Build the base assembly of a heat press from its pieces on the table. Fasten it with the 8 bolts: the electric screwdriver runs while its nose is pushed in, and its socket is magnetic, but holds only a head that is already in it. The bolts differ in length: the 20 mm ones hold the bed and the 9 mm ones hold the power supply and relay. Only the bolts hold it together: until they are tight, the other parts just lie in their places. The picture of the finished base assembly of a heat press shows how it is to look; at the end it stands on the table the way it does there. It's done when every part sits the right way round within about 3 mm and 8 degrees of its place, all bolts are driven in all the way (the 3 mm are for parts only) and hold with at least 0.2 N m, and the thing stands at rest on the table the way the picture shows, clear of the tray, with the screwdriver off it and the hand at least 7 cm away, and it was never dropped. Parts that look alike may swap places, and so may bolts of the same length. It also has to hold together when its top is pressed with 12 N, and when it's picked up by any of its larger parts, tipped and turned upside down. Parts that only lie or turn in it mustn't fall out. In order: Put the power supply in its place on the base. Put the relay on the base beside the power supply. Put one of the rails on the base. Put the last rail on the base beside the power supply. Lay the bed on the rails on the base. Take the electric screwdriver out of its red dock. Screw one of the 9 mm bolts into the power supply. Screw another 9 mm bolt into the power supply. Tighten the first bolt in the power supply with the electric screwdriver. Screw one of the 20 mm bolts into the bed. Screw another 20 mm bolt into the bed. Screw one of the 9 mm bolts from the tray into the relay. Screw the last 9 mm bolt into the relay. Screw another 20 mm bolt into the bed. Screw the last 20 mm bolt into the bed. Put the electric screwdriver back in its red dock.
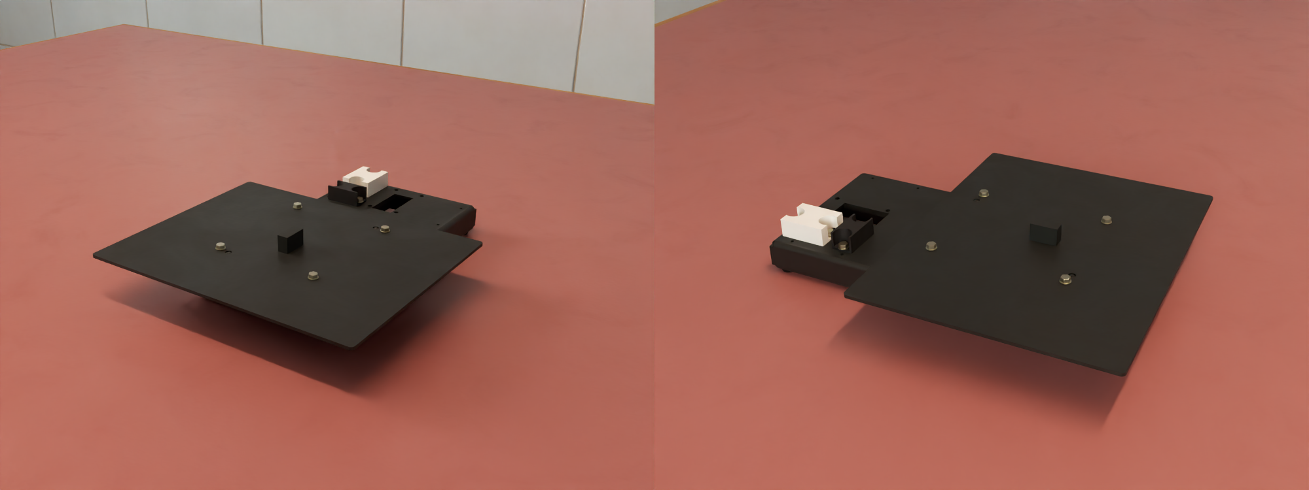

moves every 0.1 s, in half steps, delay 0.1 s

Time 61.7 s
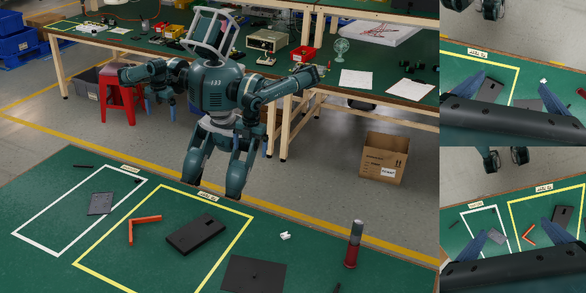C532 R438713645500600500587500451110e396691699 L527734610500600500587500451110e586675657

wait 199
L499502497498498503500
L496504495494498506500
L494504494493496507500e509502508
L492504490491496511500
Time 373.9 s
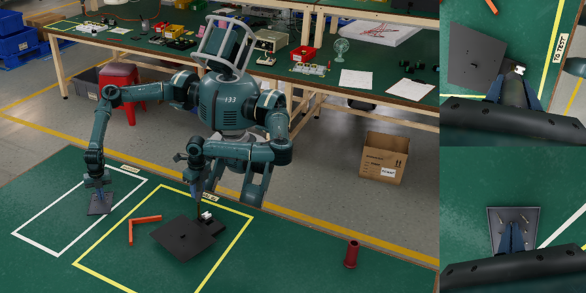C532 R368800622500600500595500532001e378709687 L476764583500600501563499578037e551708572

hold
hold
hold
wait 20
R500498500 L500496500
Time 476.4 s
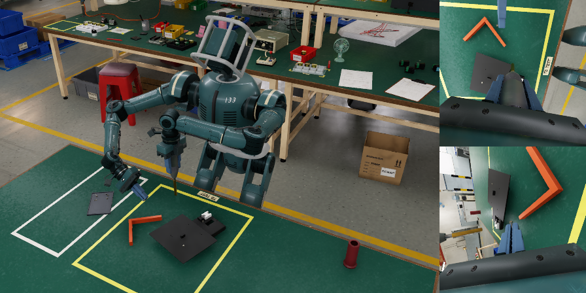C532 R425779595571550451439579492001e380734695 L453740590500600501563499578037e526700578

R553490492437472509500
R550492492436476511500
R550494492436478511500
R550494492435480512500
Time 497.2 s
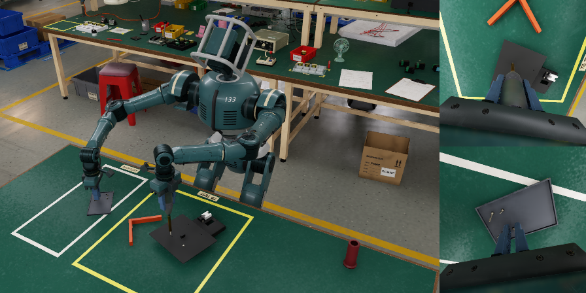C532 R365797619500600500497500400010e380730692 L450756556500600501563500578037e522707579

R500510500500494500500
R500510500500494500500
R502510501500496500500
R502510501
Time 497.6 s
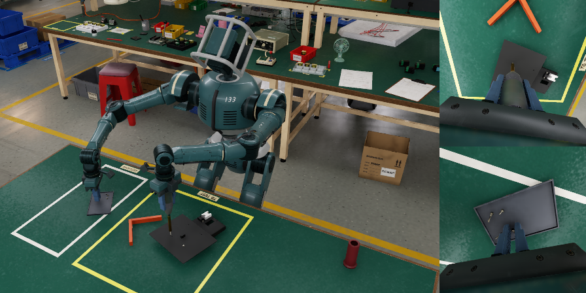C532 R365799619501600500500500400010e380730691 L450756556500600501563500578037e522707579

R500508500500498500500
R500506500
R500504500
hold
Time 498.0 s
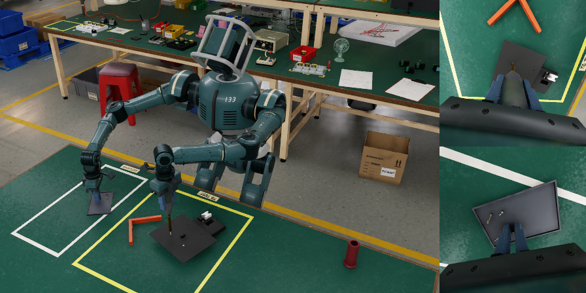C532 R366800619501600500501500400010e380731691 L450756556500600501563500578037e522707579

R500502500
R500502500
R500502500
R500500500
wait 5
R500500500500500500490
hold
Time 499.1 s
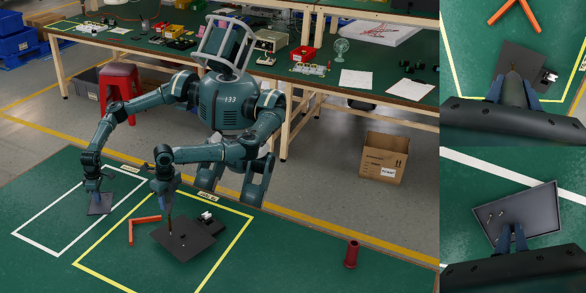C532 R366800619501600500501500400008e380731691 L450756556500600501563500578037e522707579

hold
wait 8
R500496500
R503494499
R504494498
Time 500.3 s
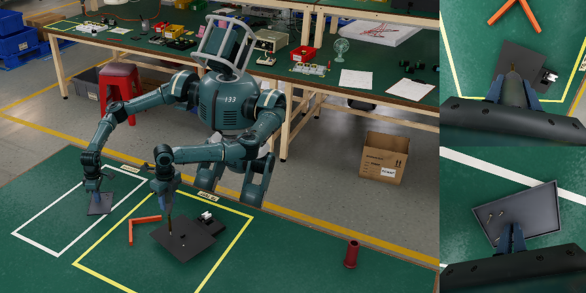C532 R366800618501600500501500400006e380731691 L450756556500600501563500578037e522707579

R507496497
R508500495
R507504497
hold
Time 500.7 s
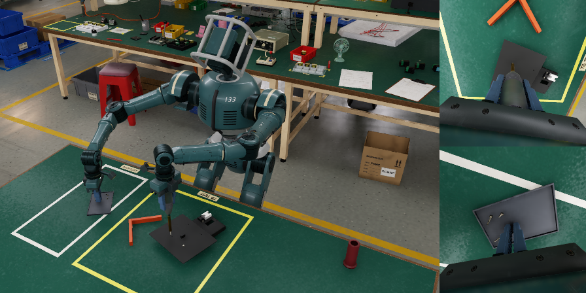C532 R367800618501600500501500400006e381731691 L450756556500600501563500578037e522707579

R500504500500500500515
R500502500499500502505
hold
R500500500500500500500
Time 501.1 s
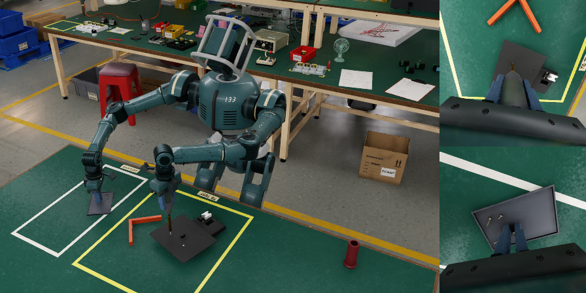C532 R367800618500600499501499400011e381731691 L450756556500600501563500578037e522707579

hold
R496498499
R491498499
R486498500
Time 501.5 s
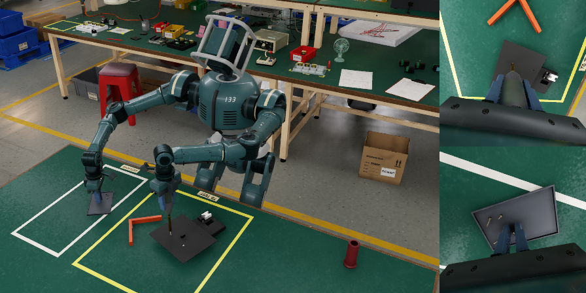C532 R367800618500600500501500400011e381731690 L450756556500600501563500578037e522707579

R483498501
R482500502
R483500501
R488500500
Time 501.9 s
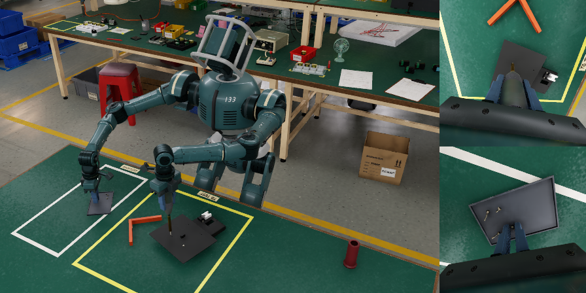C532 R363800618500600500501500400011e381731690 L450756556500600501563500578037e522707579

hold
hold
hold
R499500502
hold
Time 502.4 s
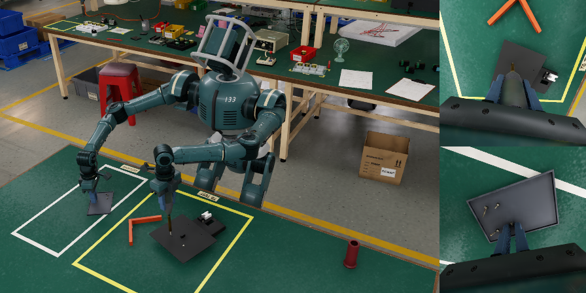C532 R362800618500600499501499400011e381731689 L450756556500600501563500578037e522707579

hold
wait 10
R500500500500500500503
R499500497500492500500
R498502496500480500487
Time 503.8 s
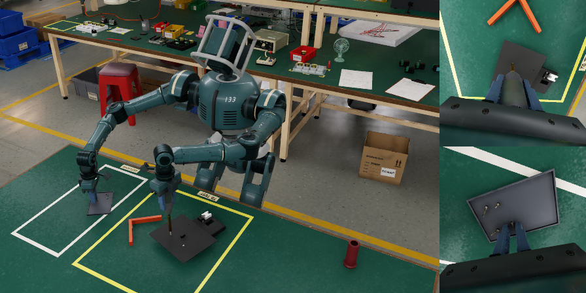C532 R362800618500600500504500400014e381731689 L450756556500600501563500578037e522707579

R498502499500482500500
hold
R500500500
hold
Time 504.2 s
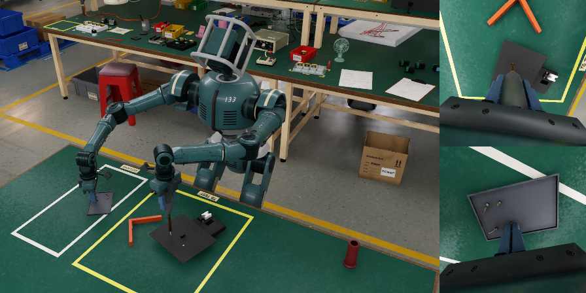C532 R361800617500600500512500401001e381731689 L450756556500600501563500578037e522707579

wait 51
L499498502
L499500502
L499502502
L500504500
L500504500
